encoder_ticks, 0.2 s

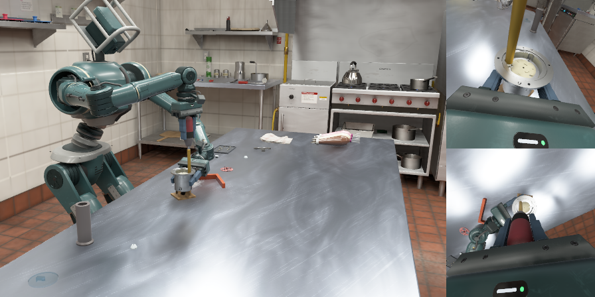R joints 89 39 -75 93 -92 103 -106, 497 -182 229, 4 -1 -100, -34 -94 -1, 36. L joints 61 5 -89 59 -33 36 -93, 477 -189 60, -8 -95 -30, -100 8 0, 63. Torso joints 351. Base. Camera 1100 -1589 553, -31 92 -24, 95 32 1
3057,2487,1192,3111,1000,3218,838,36,2739,2109,1034,2721,1668,2455,991,63,351,0,0,2048

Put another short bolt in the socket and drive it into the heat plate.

3057,2487,1193,3110,1001,3219,837,0,2736,2106,1035,2714,1668,2459,988,53,351,0,0,2048
